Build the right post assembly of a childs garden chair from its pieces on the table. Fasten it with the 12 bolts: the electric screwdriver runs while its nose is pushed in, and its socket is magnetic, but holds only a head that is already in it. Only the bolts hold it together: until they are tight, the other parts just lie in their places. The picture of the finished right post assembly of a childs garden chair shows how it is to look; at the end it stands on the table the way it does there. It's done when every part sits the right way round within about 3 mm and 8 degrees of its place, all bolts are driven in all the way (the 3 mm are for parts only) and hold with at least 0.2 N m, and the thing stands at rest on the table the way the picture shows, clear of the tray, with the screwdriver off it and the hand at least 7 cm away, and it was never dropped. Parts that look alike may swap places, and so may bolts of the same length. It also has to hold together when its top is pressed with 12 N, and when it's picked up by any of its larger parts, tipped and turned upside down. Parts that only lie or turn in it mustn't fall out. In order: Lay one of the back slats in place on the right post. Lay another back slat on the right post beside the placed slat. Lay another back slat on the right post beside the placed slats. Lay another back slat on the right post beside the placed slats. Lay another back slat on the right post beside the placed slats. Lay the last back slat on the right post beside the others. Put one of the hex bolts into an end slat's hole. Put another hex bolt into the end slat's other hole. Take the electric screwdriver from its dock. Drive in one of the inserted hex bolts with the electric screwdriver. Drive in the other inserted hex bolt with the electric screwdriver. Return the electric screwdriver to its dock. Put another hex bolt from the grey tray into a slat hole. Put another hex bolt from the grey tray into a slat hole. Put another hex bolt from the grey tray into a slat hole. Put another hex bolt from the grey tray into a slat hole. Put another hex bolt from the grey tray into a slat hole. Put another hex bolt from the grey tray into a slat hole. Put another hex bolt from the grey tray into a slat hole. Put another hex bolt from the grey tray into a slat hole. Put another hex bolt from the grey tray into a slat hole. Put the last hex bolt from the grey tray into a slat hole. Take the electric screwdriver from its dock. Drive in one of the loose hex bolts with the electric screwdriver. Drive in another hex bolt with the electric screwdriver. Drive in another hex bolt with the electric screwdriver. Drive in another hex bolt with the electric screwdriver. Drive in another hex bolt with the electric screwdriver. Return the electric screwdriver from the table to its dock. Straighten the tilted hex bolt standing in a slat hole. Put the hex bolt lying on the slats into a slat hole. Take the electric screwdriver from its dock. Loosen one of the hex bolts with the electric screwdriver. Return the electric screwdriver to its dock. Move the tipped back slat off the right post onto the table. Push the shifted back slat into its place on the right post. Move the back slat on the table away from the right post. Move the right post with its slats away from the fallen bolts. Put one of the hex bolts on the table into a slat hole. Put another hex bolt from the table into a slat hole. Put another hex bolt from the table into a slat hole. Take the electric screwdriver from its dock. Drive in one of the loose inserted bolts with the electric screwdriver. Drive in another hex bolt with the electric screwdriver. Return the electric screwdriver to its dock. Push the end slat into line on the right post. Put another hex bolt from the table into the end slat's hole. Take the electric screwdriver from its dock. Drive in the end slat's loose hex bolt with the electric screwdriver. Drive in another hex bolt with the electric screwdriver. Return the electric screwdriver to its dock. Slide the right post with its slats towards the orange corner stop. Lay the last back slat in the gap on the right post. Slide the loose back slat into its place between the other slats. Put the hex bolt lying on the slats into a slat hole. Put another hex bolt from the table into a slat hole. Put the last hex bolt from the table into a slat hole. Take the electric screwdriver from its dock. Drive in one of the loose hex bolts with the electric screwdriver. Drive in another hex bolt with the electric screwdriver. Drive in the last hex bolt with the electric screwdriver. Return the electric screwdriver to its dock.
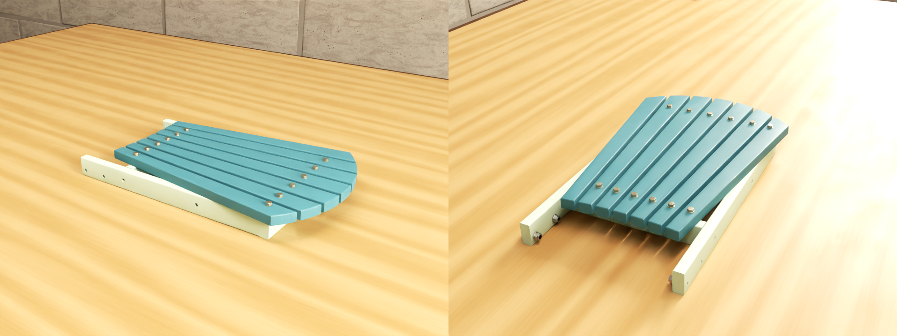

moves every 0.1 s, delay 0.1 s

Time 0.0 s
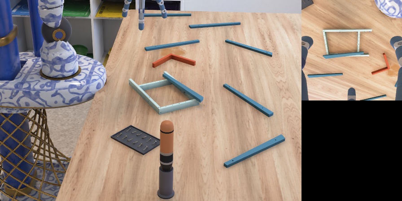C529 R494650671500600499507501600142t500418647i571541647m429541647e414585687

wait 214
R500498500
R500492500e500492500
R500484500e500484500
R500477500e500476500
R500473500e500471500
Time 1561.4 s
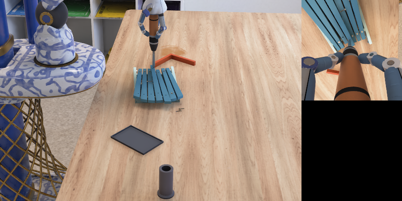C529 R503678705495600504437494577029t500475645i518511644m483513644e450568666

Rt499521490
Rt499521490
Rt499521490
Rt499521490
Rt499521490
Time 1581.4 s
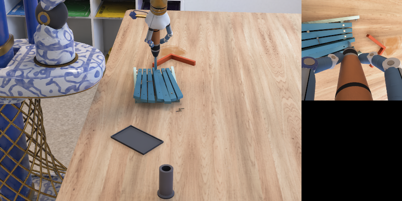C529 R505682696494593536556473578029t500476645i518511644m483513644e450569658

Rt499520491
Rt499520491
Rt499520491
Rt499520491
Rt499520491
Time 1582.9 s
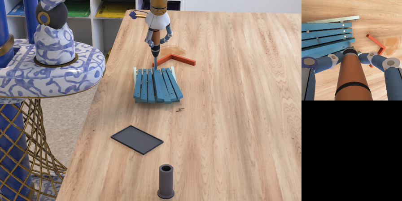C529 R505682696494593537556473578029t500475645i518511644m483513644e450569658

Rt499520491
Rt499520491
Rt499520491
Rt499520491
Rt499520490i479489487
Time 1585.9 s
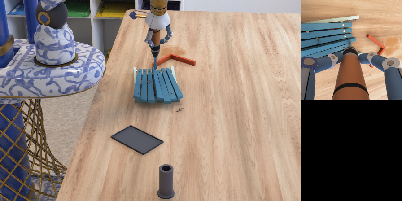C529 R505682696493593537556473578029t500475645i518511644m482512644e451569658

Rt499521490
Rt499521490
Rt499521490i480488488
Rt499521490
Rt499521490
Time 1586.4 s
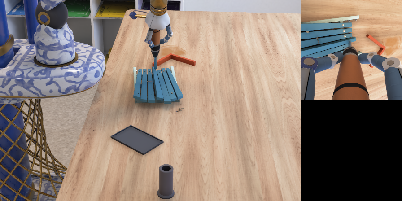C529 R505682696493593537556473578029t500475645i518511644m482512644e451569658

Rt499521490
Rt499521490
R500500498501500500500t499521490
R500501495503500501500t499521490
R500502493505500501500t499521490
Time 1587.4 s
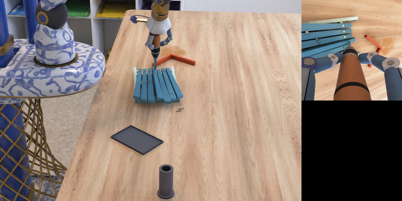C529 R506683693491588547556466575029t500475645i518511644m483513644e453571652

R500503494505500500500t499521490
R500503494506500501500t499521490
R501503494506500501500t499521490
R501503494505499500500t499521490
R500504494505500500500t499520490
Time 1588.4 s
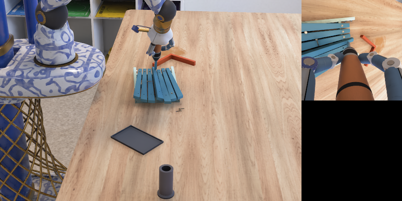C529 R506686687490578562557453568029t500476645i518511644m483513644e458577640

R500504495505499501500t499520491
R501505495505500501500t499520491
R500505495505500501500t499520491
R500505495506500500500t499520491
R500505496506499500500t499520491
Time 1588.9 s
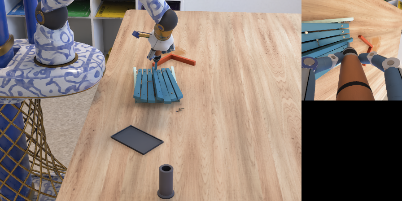C529 R507688685488572568557449564029t500475645i518511644m483513644e460581636

R500505496505499501500t499520491
R500505496505500501500t499520491
R500504497505500500500t499520491
R500502498t499521491i479488487
Rt499521490
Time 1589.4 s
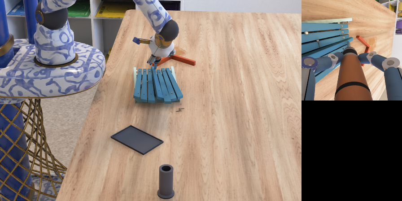C529 R507690683487566574557444560029t500475645i518511644m483512644e463586630

Rt499521490
Rt499521490
Rt499521490
Rt499521490
Rt499521490
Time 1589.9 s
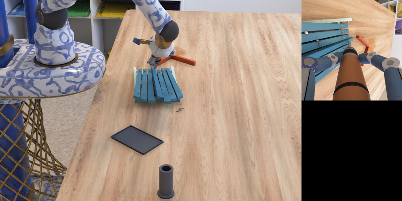C529 R507690683487566574557444560029t500475646i517510644m482512645e463587629

Rt499521490
Rt499521490
Rt499521490
Rt499521490
Rt499521490
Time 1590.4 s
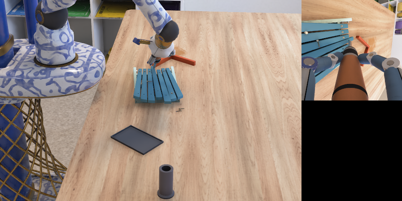C529 R507690683487566574557444560029t500475646i517510644m482512645e463587629

Rt499521490
Rt499521490i481488488
Rt499521490m523485485
Rt499521490
Rt499521490
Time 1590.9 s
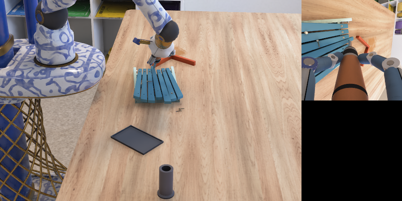C529 R507690683487566574557444560029t500475646i518510644m482512645e463587629

Rt499521490
Rt499521490
Rt499521490
Rt499521490
Rt499521490
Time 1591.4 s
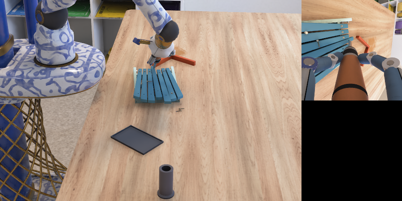C529 R507690683487566574557444560029t500475646i518510644m482512645e463587629

Rt499521490
Rt499521490
Rt499521490
Rt499521490
Rt499521490
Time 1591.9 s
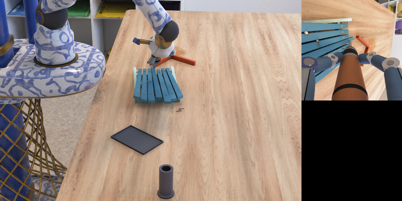C529 R507690683487566574557444560029t500475646i518510644m482512645e463587629

Rt499521490
Rt499521490
Rt499521490
Rt499521490
Rt499521490
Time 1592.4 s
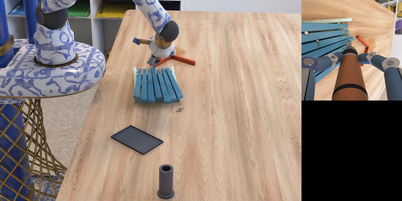C529 R507690683487566574557444560029t500475646i518510644m482512645e463587629

Rt499521490
Rt499521490
Rt499521490
Rt499521490
Rt499521490
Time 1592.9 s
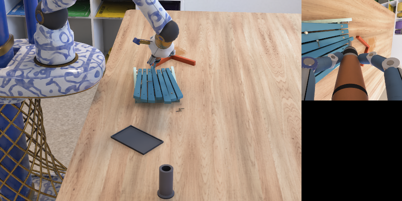C529 R507690683487566574557444560029t500475646i518510644m482512645e463587629

Rt499521490
Rt499521490
Rt499522489
Rt499522490
Rt499521490
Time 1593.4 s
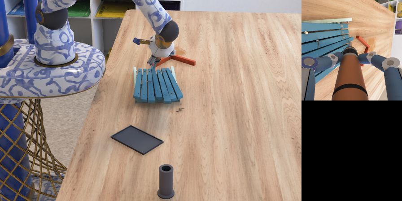C529 R507690683487566574557444560029t500475645i518510644m482512645e463587629

Rt499521490
Rt499521490
Rt499522490
Rt499522490
Rt499522490i481488489
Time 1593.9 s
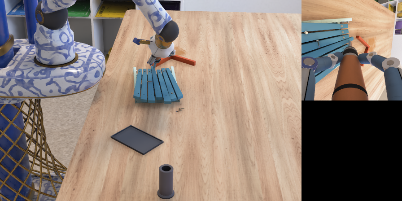C529 R507690683487566574557444560029t500475646i518510644m482512645e463587629

Rt499522490
Rt499522490
Rt499522490
Rt499522490
Rt499522490
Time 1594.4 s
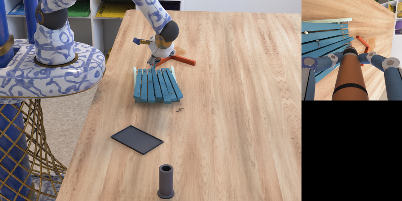C529 R507690683487566574557444560029t500475646i518510644m482512645e463587629

Rt499522490
Rt499522490
Rt499522490
Rt499522490
Rt499522490
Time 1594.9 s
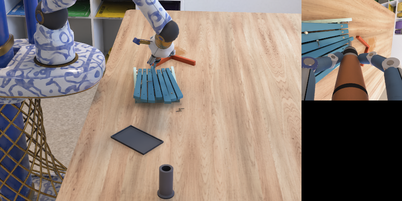C529 R507690683487566574557444560029t500475646i518510644m482512645e463587629

Rt499522490m523485485
Rt499522490
Rt499522490
Rt499522490i481488489
R500498500t499522490
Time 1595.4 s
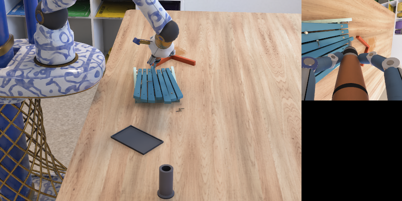C529 R507690683487566574557444560029t500475646i518510644m482512644e463587629

R500497500t499522490
R500496500t499522490
R500495500t499522490
R499495500t499522490
R499495500t499522490
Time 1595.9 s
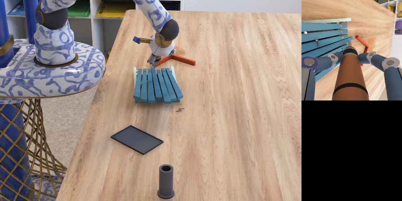C529 R507689683487566574557444560029t500475646i518510644m483512644e462586630

R500496500t499522490
R500497500t499522490
Rt499522489
Rt499522489i481489489m523484485
Rt499522490
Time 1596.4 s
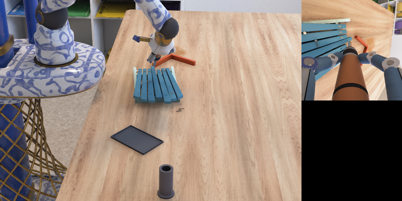C529 R507688683487566574557444560029t500475646i518510644m483512644e462585630

Rt499522490
Rt499522490
Rt499522489
Rt499522489
Rt499522490
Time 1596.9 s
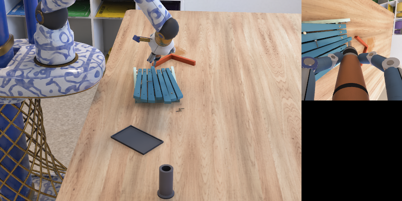C529 R507688683487566574557444560029t500475646i518510644m483512644e462585630

Rt499522490
Rt499522490
Rt499522489
Rt499522489
Rt499522489
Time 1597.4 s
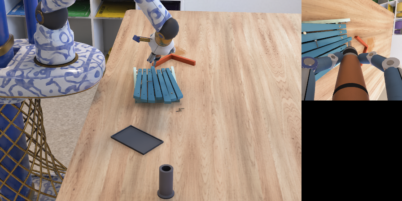C529 R507688683487566574557444560029t500475645i518510644m483512644e462585630

Rt499522490
Rt499522490
Rt499522490
Rt499522489
Rt499522489
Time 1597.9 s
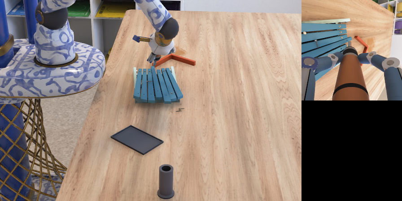C529 R507688683487566574557444560029t500475646i518510644m483512644e462585630

Rt499522489
Rt499522490
Rt499522490
Rt499522489
Rt499522489
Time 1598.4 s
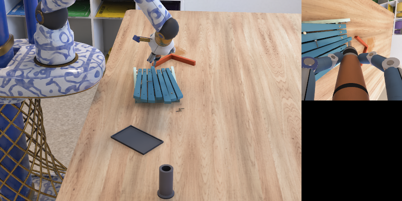C529 R507688683487566574557444560029t500475646i518510644m483512645e462585630

Rt499522489
Rt499522490
Rt499522490
Rt499522489
Rt499522489
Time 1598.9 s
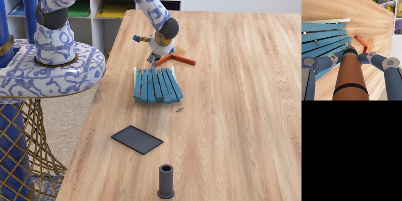C529 R507688683487566574557444560029t500475645i518510644m483512645e462585630

Rt499522489
Rt499522489
Rt499522489
Rt499522489
Rt499522489
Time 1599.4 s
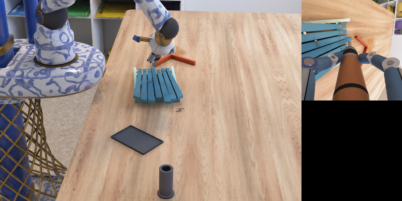C529 R507688683487566574557444560029t500475645i518510644m483512645e462585630

Rt499522489
Rt499522489
Rt499522489
Rt499522489
Rt499522489
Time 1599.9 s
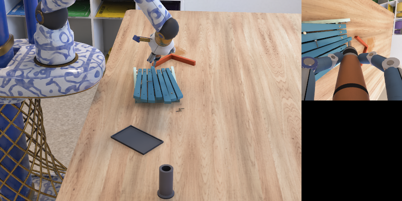C529 R507688683487566574557444560029t500475645i518510644m483512645e462585630

Rt499522489
Rt499522489
Rt499522489
Rt499522489
Rt499522489
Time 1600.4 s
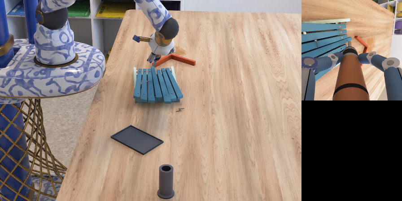C529 R507688683487566574557444560029t500475645i518510644m483512645e462585630

Rt499522489
Rt499522489
Rt499522489
Rt499522489i481489489
Rt499522489
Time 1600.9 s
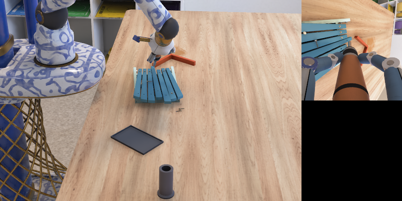C529 R507688683487566574557444560029t500475645i518510644m483512645e462585630

Rt499522489
Rt499522489
Rt499522489
Rt499522489
Rt499522489
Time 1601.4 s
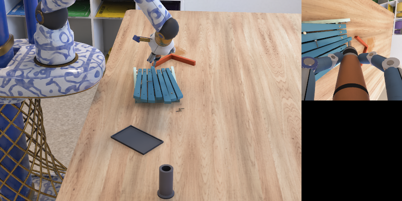C529 R507688683487566574557444560029t500475645i518510644m482512645e462585630

Rt499522489
Rt499522489
Rt499522489
Rt499522489
Rt499522489
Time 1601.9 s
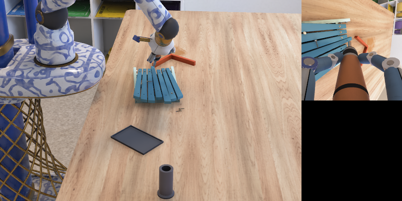C529 R507688683487566574557444560029t500475645i518510644m482512645e462585630

Rt499522489
Rt499522489
Rt499522489m523483484
Rt499522489
R498493498499502501500t499522489
R496486495498504503500t499522489
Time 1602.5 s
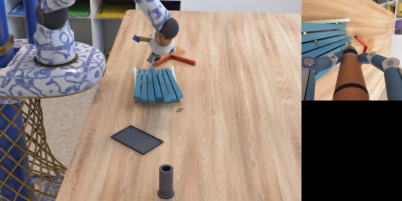C529 R507688683487566574557444560029t500475645i518510644m482512644e462585630

R495482492497507503500t499522489
R494483491496508503500t499522489
R494485491495509504500t499522489
R493487492495509505500t499522489
R493487491495510505500t499522489
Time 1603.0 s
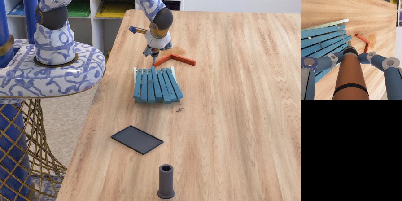C529 R505681679493570571567451555029t500475645i518510644m482512644e454577635

R493488490495511505500t499522489
R493488490494512505500t499522489
R493489491494513505500t499522489
R493490491494513505500t499522489
R493490490494513506500t499522489
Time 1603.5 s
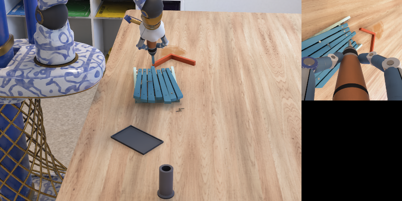C529 R502675674501577564581462544029t500475645i518510644m482512644e444569643

R494491490493514506500t499522489
R494492490493514506500t499522489
R495493490493514507500t499522489
R496494490493515507500t499522489
R497495491492515506500t499522489
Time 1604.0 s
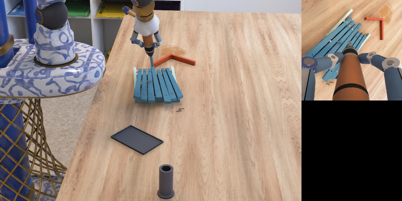C529 R499671668508586551594477524029t500475645i518510644m482512644e434564654

R497496492492515506500t499522489
R498496491492515507500t499522489
R499496490493514507500t499522489
R499497491493514506500t499522489
R500498491493514506500t499522489
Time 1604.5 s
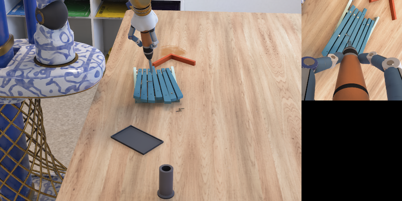C529 R498670663510593536599490500029t500475645i518510644m482512645e429562659

R501498492493514506500t499522489
R501499492493513505500t499522489
R501500492493512505500t499522489
R502500492494512505500t499521489
R503500493495512505500t499521489
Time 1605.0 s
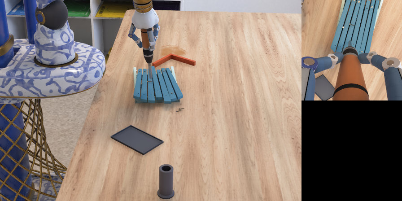C529 R499671658508597521597497477029t500475645i518510644m482512645e429562660

R503500494495511504500t499521489
R502500494495510504500t499521490
R502500494495509504500t499521490
R502500494496508504500t499521490
R503500495496507503500t499521490
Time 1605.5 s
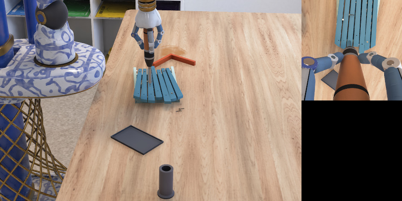C529 R500672654504599511591501459029t500475645i518510644m482513645e432563659

R502499496t499521490
R500499499499502500500t499521490
Rt499521490
R500498500t499521490
Rt499521490
